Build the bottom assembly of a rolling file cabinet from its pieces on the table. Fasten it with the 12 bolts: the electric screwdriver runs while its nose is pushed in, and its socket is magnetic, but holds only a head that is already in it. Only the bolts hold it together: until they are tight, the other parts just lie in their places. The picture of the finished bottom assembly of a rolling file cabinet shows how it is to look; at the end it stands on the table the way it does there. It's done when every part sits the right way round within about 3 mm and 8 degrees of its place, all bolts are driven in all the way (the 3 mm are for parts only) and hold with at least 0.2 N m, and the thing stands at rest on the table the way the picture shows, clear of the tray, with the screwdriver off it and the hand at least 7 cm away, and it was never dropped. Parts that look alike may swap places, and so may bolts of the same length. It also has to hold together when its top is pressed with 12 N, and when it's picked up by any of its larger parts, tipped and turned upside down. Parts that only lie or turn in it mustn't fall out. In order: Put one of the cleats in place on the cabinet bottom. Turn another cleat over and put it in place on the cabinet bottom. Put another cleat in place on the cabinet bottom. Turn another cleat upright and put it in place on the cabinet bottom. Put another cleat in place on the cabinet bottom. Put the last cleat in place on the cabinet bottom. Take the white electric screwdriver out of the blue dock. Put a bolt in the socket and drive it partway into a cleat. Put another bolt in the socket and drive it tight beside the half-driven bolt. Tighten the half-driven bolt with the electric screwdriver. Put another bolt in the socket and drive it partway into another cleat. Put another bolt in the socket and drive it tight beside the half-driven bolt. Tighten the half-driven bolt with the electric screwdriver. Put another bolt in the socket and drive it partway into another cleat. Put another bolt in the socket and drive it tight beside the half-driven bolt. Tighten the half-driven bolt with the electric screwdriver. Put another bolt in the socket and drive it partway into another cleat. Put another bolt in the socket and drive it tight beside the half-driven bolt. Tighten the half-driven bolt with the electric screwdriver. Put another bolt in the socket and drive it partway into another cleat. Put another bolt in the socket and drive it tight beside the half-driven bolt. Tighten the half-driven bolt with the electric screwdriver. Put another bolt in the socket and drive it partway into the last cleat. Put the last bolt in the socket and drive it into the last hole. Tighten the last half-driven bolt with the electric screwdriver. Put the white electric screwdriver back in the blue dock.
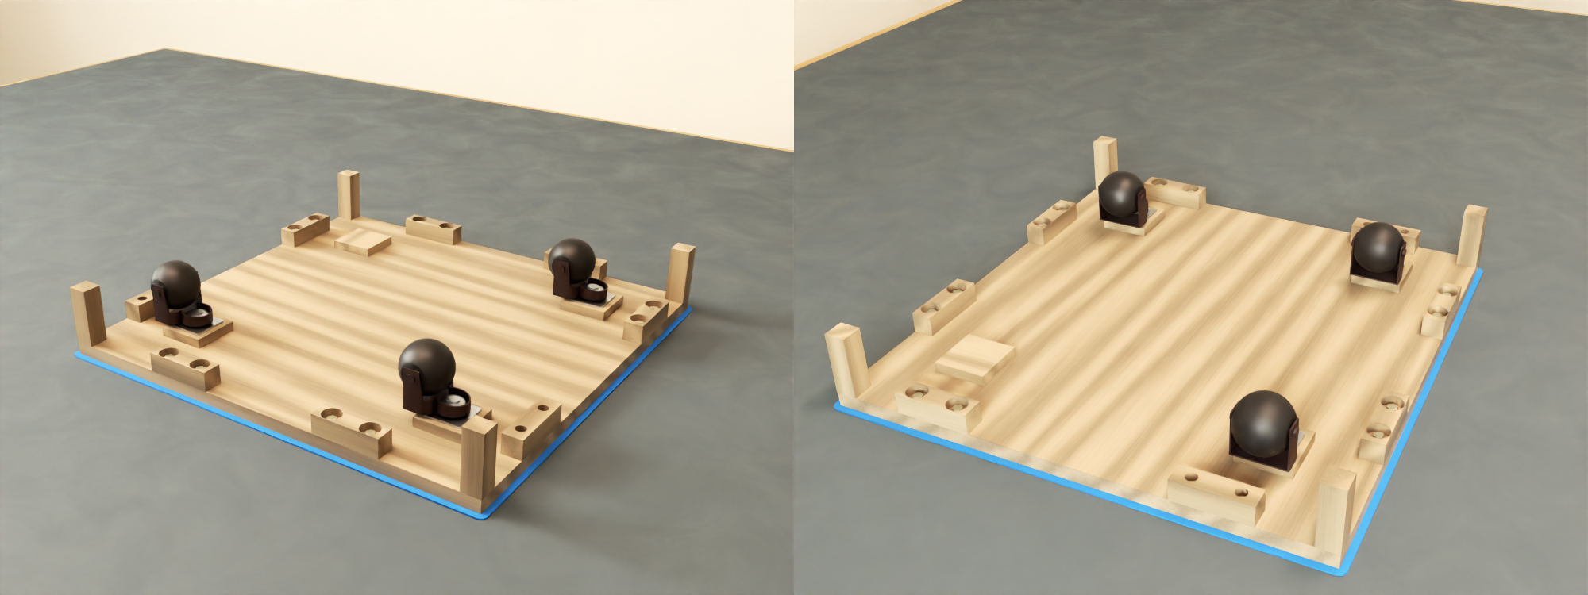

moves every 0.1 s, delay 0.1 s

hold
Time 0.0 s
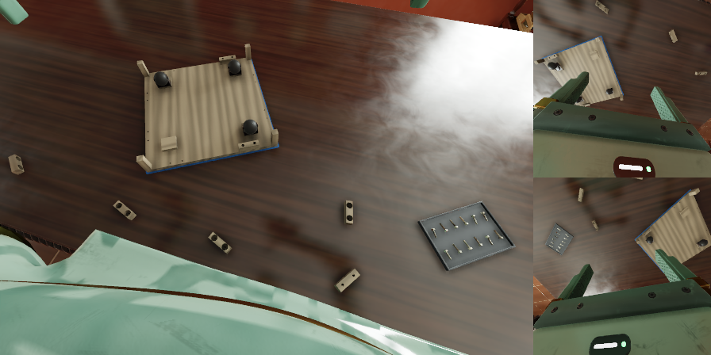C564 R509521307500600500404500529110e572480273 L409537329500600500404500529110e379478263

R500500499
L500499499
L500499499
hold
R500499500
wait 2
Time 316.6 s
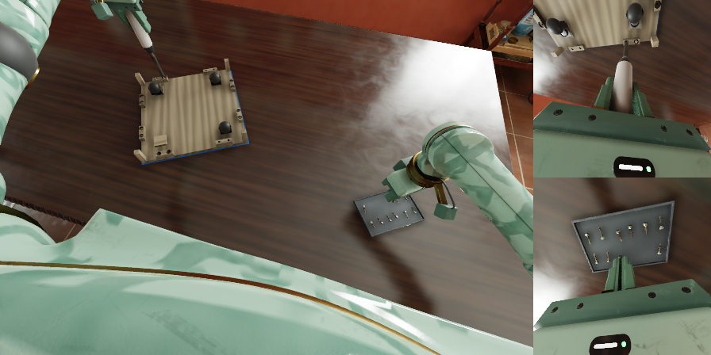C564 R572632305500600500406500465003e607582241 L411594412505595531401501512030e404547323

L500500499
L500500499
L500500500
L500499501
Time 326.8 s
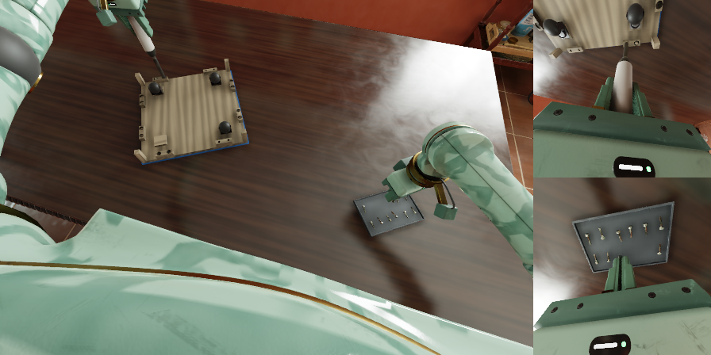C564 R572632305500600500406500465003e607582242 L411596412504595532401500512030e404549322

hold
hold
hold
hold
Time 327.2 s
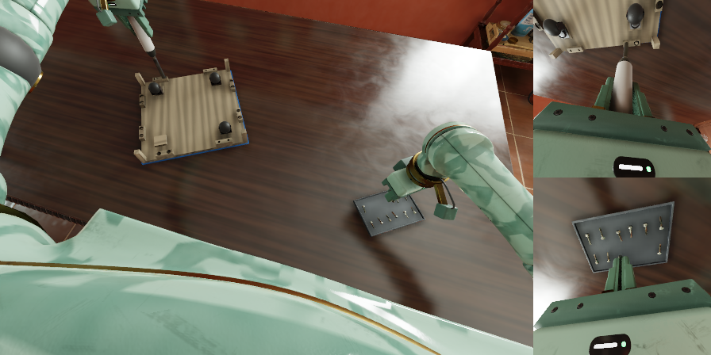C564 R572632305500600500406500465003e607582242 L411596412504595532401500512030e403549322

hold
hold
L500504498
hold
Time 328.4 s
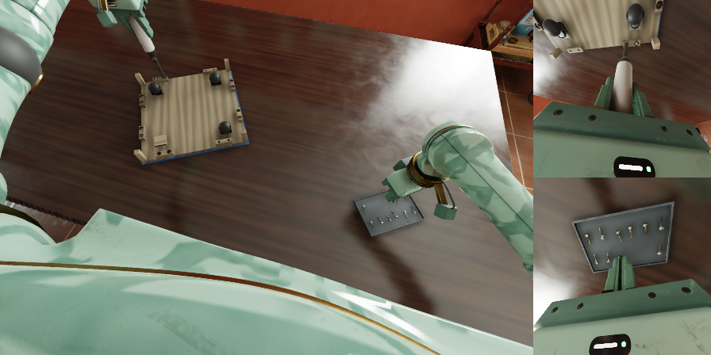C564 R572632305500600500406500465003e607582242 L411597412504595532401500512030e404549322

hold
L500504498
hold
L500504499
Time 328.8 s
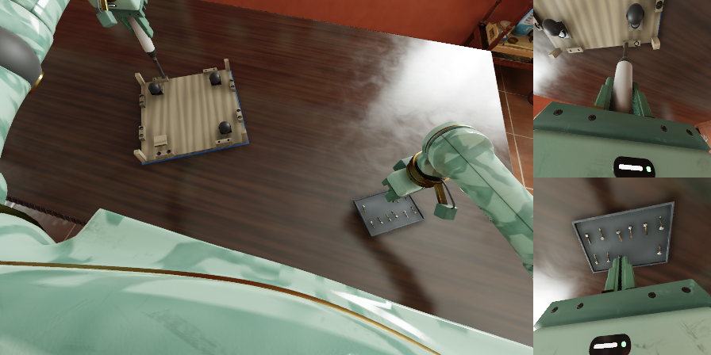C564 R572632305500600500406500465003e607582242 L411597412504595532401501512030e403549322

hold
hold
hold
hold
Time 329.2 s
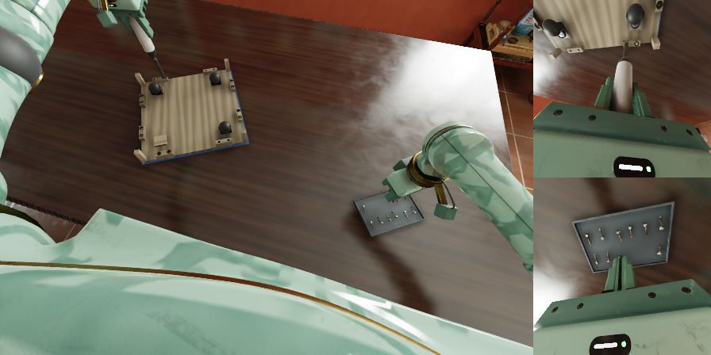C564 R572632305500600500406500465003e607582242 L411597412504595532401501512030e404549322

hold
hold
hold
hold
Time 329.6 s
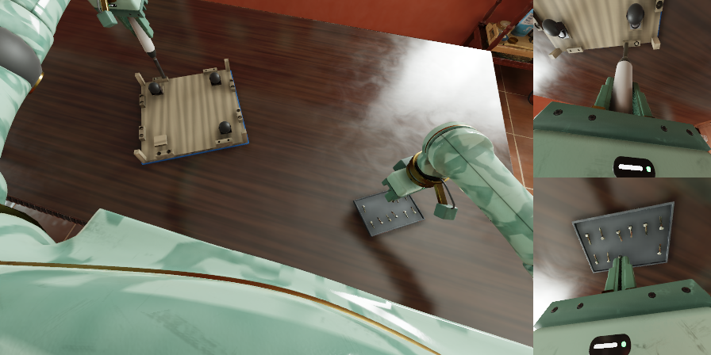C564 R572632305500600500406500465003e607582242 L411597412504595532401501512030e404549322

hold
hold
hold
hold
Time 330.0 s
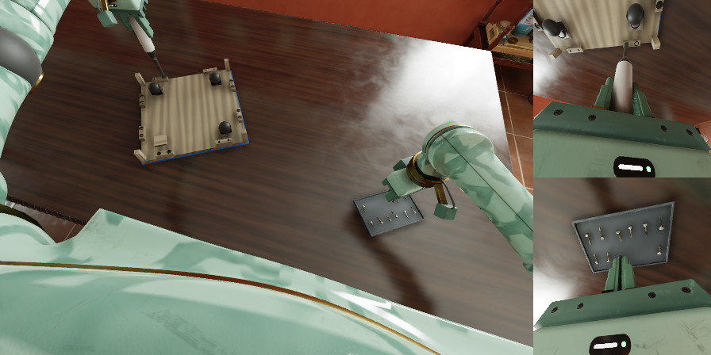C564 R572632305500600500406500465003e607582242 L411597412504595532401501512030e404549322

hold
hold
hold
hold
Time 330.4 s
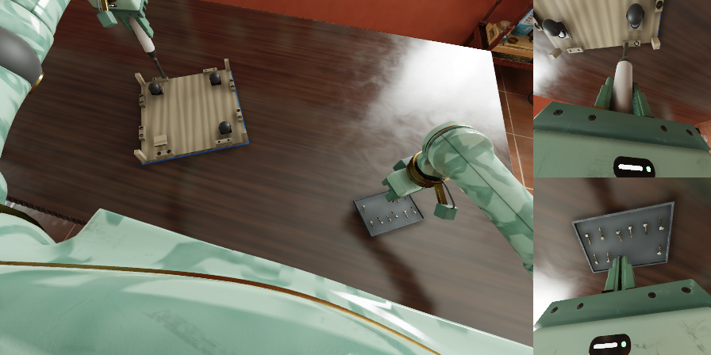C564 R572632305500600500406500465003e607582242 L411597412504595532401501512030e404549322

hold
hold
hold
hold
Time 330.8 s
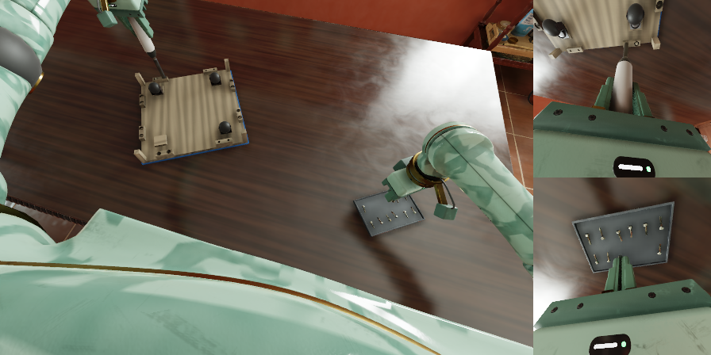C564 R572632305500600500406500465003e607582242 L411597412504595532401501512030e404549322

hold
hold
hold
hold
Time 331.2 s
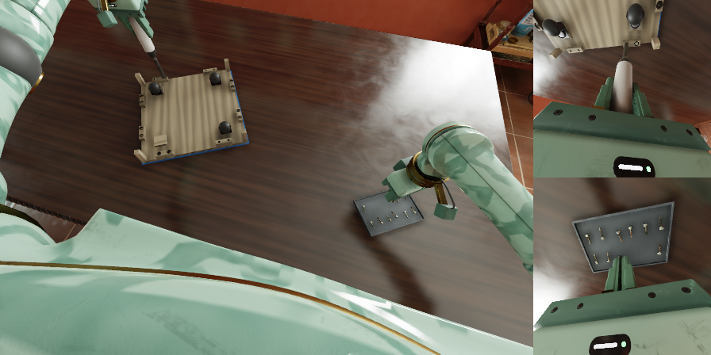C564 R572632305500600500406500465003e607582242 L411597412504595532401501512030e404549322

hold
hold
hold
hold
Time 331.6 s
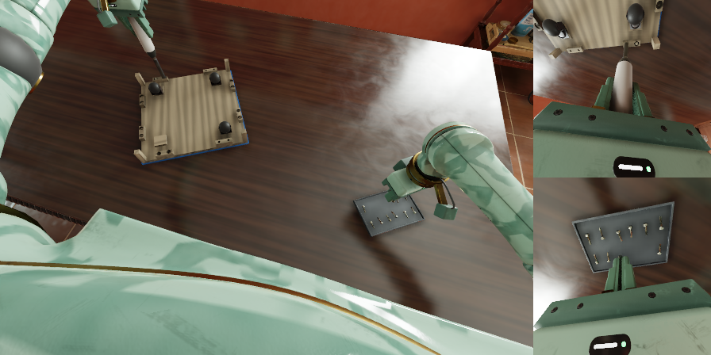C564 R572632305500600500406500465003e607582242 L411597412504595532401501512030e404549322

hold
hold
hold
hold
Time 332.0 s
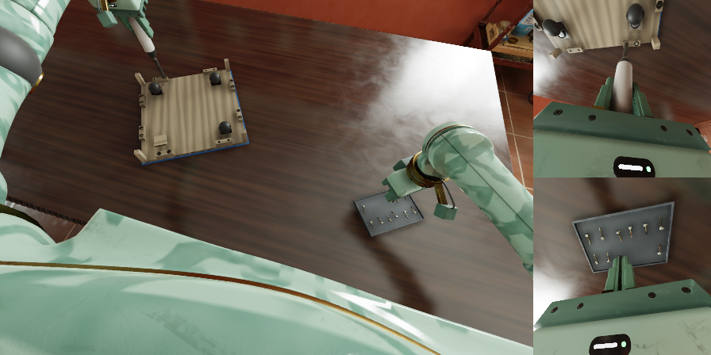C564 R572632305500600500406500465003e607582242 L411597412504595532401501512030e404549322

hold
hold
hold
hold
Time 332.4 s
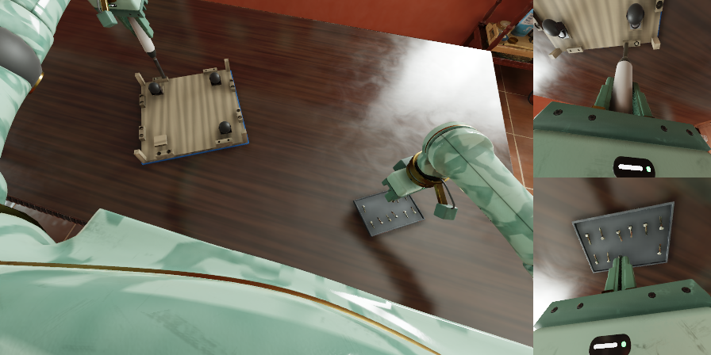C564 R572632305500600500406500465003e607582242 L411597412504595532401501512030e404549322

hold
hold
hold
hold
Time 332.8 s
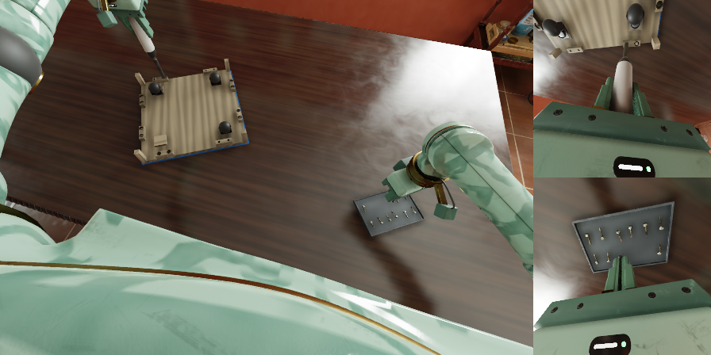C564 R572632305500600500406500465003e607582242 L411597412504595532401501512030e404549322

hold
hold
hold
hold
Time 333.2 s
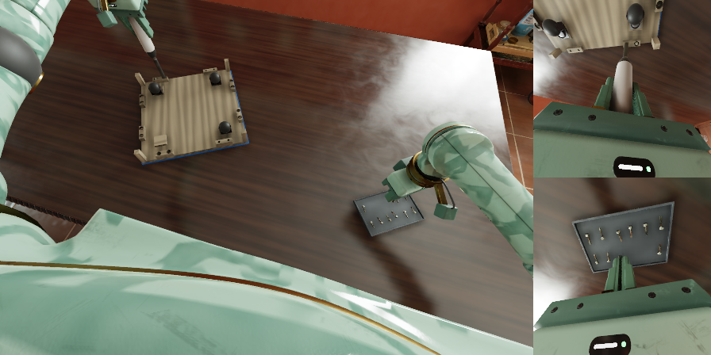C564 R572632305500600500406500465003e607582242 L411597412504595532401501512030e404549322

hold
hold
hold
hold
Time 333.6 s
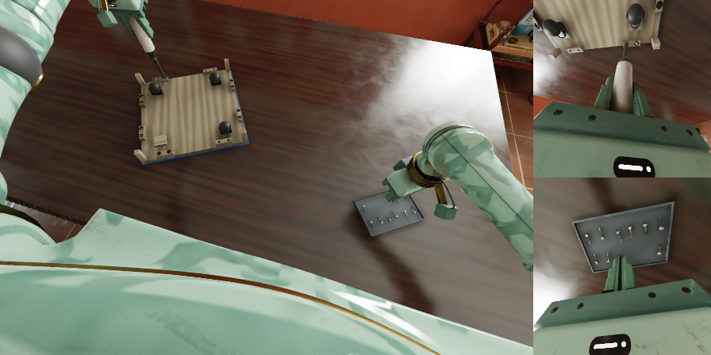C564 R572632305500600500406500465003e607582242 L411597412504595532401501512030e404549322

hold
hold
hold
hold
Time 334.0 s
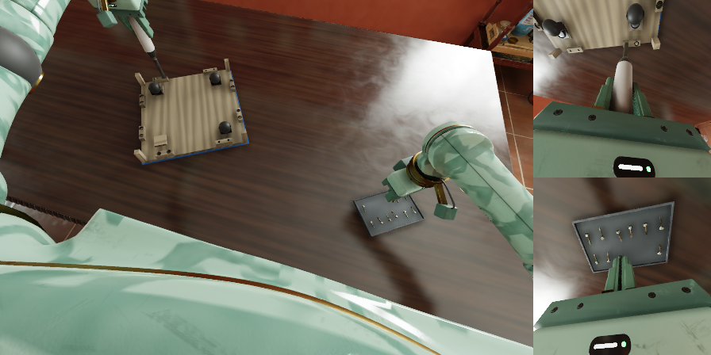C564 R572632305500600500406500465003e607582242 L411597412504595532401501512030e404549322

hold
hold
hold
hold
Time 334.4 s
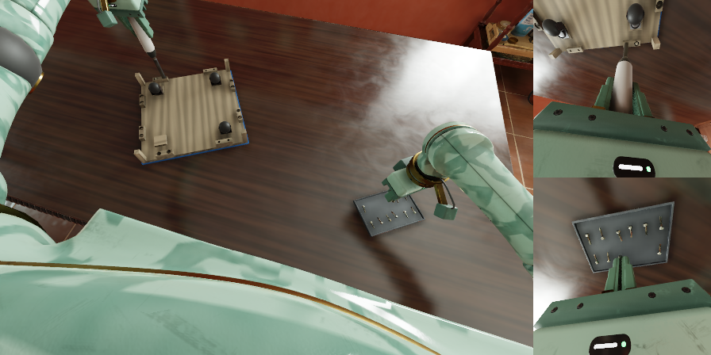C564 R572632305500600500406500465003e607582242 L411597412504595532401501512030e404549322

hold
hold
hold
hold
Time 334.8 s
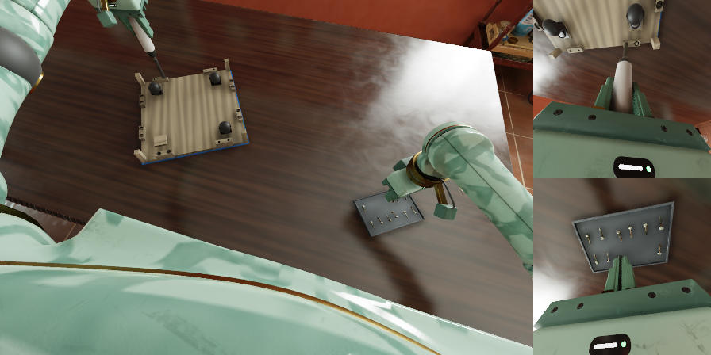C564 R572632305500600500406500465003e607582242 L411597412504595532401501512030e404549322

hold
hold
hold
hold
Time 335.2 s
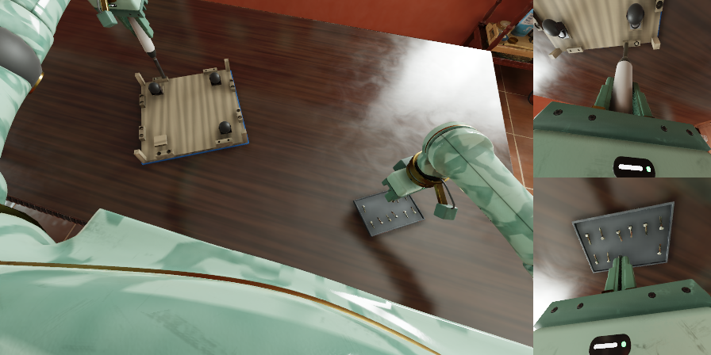C564 R572632305500600500406500465003e607582242 L411597412504595532401501512030e404549322

hold
hold
hold
hold
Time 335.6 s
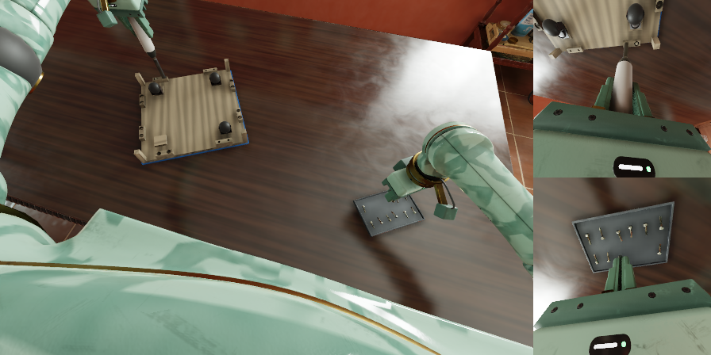C564 R572632305500600500406500465003e607582242 L411597412504595532401501512030e404549322

hold
hold
hold
hold
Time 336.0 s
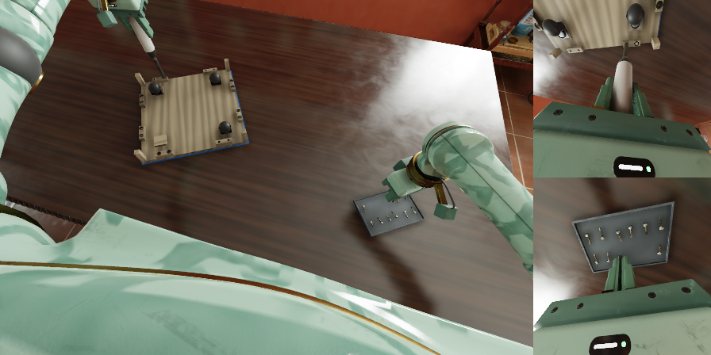C564 R572632305500600500406500465003e607582242 L411597412504595532401501512030e404549322

hold
hold
hold
hold
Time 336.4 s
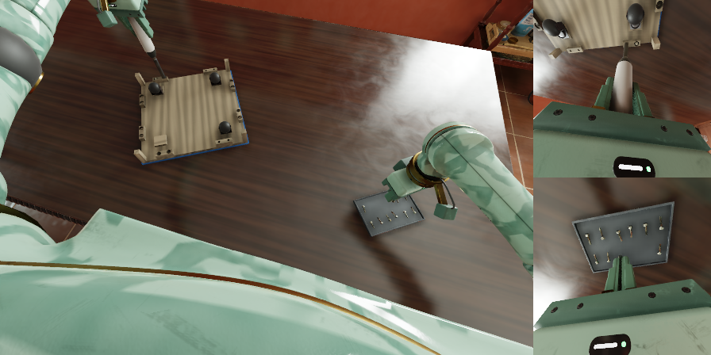C564 R572632305500600500406500465003e607582242 L411597412504595532401501512030e404549322

hold
hold
hold
hold
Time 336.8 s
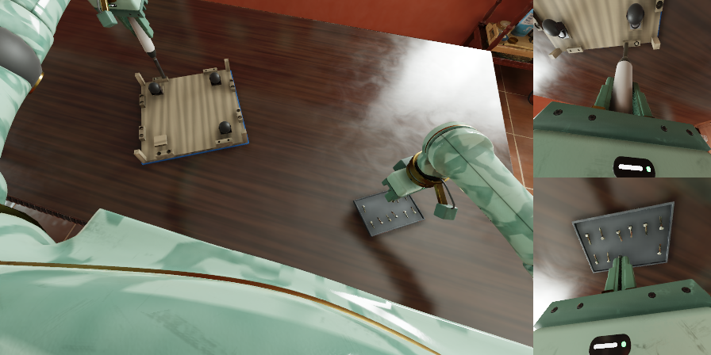C564 R572632305500600500406500465003e607582242 L411597412504595532401501512030e404549322

hold
hold
hold
hold
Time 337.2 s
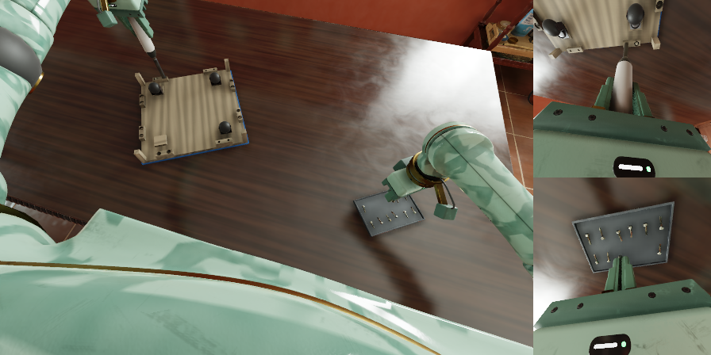C564 R572632305500600500406500465003e607582242 L411597412504595532401501512030e404549322

hold
hold
hold
hold
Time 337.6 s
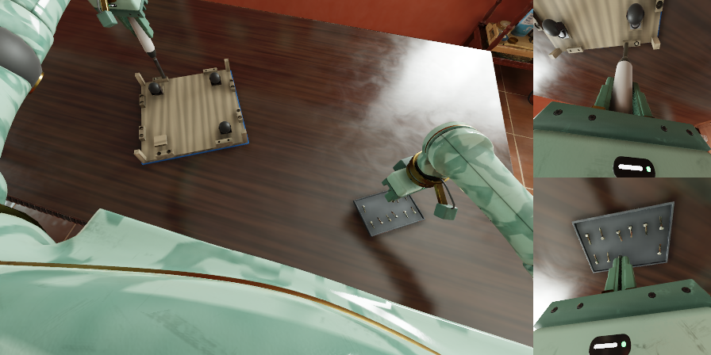C564 R572632305500600500406500465003e607582242 L411597412504595532401501512030e404549322

hold
hold
hold
hold
